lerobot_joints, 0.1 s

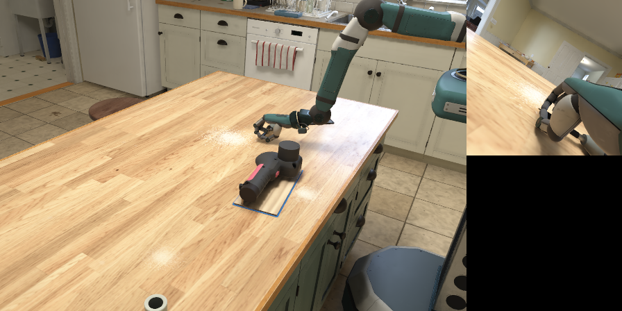R joints -16 75 94 -56 13, 673 198 12, 45 26 -85, 87 7 48, 0, tips 18 40 106, 19 53 107, 7 45 63. Torso joints 698. Base. Camera 78 1395 653, 45 -76 -47, -85 -53 4
{"j1.pos": -15.9, "j2.pos": 75.0, "j3.pos": 94.2, "j4.pos": -56.2, "j5.pos": 12.6, "grip.pos": 0, "thumb_x.pos": 17.6, "thumb_y.pos": 39.8, "thumb_z.pos": 106.2, "index_x.pos": 19.1, "index_y.pos": 52.5, "index_z.pos": 107.4, "middle_x.pos": 6.7, "middle_y.pos": 45.1, "middle_z.pos": 63.0, "t1.pos": 697.8, "forward.pos": 0.0, "left.pos": 0.0, "turn_left.pos": 0.0}

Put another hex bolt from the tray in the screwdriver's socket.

{"j1.pos": -15.9, "j2.pos": 75.0, "j3.pos": 94.2, "j4.pos": -56.2, "j5.pos": 12.6, "grip.pos": 0, "thumb_x.pos": 17.8, "thumb_y.pos": 42.1, "thumb_z.pos": 105.2, "index_x.pos": 20.0, "index_y.pos": 47.6, "index_z.pos": 104.4, "middle_x.pos": 6.7, "middle_y.pos": 45.1, "middle_z.pos": 63.0, "t1.pos": 697.8, "forward.pos": 0.0, "left.pos": 0.0, "turn_left.pos": 0.0}
